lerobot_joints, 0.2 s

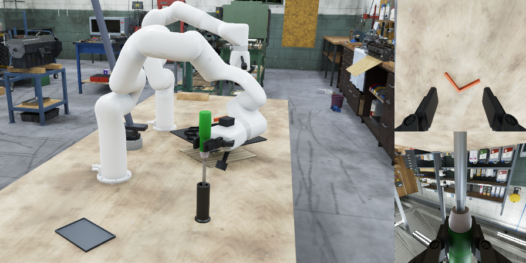R joints -5 27 8 112 -67 112 -36, 441 -555 240, -49 -87 -1, 87 -49 0, 28. L joints 3 -18 -17 129 -5 68 -82, 430 442 260, 0 -1 -100, -94 -34 0, 70. Camera 630 -1581 596, -19 94 -29, 98 21 2
{"right_j1.pos": -5.2, "right_j2.pos": 26.6, "right_j3.pos": 7.7, "right_j4.pos": 111.8, "right_j5.pos": -67.4, "right_j6.pos": 112.3, "right_j7.pos": -36.2, "right_grip.pos": 32, "left_j1.pos": 2.5, "left_j2.pos": -17.9, "left_j3.pos": -17.3, "left_j4.pos": 129.1, "left_j5.pos": -5.3, "left_j6.pos": 68.3, "left_j7.pos": -82.2, "left_grip.pos": 79}

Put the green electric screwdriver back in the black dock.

{"right_j1.pos": -5.2, "right_j2.pos": 30.2, "right_j3.pos": 7.4, "right_j4.pos": 111.4, "right_j5.pos": -66.8, "right_j6.pos": 111.1, "right_j7.pos": -33.2, "right_grip.pos": 0, "left_j1.pos": 2.6, "left_j2.pos": -17.9, "left_j3.pos": -17.4, "left_j4.pos": 129.0, "left_j5.pos": -5.3, "left_j6.pos": 68.3, "left_j7.pos": -82.3, "left_grip.pos": 79}
